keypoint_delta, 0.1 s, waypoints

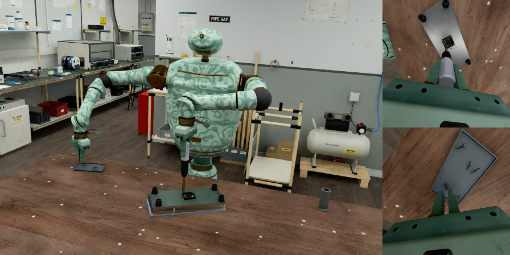R -533 715 1700, 0 100 0, 69 0 -72, 10. L 3 521 1370, 0 100 0, -44 0 -90, 29. Base. Camera 1515, 2 29 96, 100 -5 0

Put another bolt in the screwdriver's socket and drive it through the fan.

R500499500 L500503500504500509495500491 B500500500
